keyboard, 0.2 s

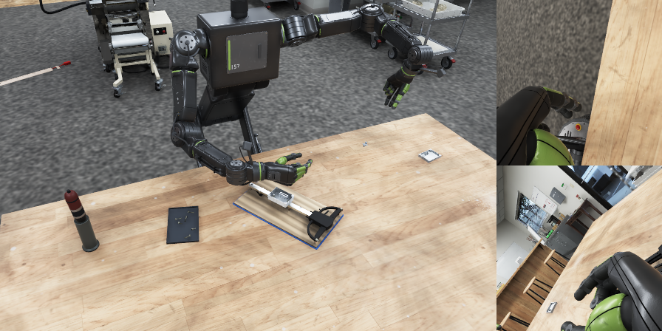R 184 766 1007, 74 0 67, 67 0 -74, 16, tips 15 25 125, 15 69 125, 7 43 74, -10 40 66, -21 39 60. L 568 763 1360, -37 87 -31, -16 -39 -91, 95, tips 15 9 124, 24 -102 125, 6 -102 125, -10 -40 66, -21 -39 59. Base. Camera 907, 0 62 79, 100 -1 0

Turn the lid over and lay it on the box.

L> d16 f7 s16 k3 e13 l7 x1
